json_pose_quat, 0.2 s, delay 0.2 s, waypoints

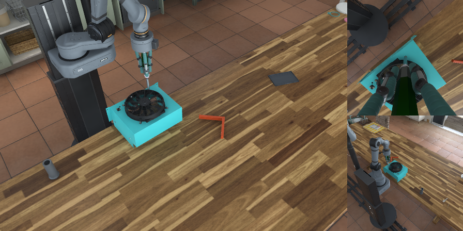R 381 217 268, 0 0 -100, -7 100 0, 28. Base. Camera 1435 -365 1205, -57 39 -72, 60 80 -4
{"arm": {"position": [0.381, 0.217, 0.268], "rotation": [0.001, -0.033, 0.999, -0.001], "gripper": 0.028}, "base": [0.000, 0.000, 0.000]}

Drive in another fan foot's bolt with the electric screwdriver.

{"arm": {"position": [0.381, 0.216, 0.267], "rotation": [0.003, -0.035, 0.999, -0.002], "gripper": 0.001}}
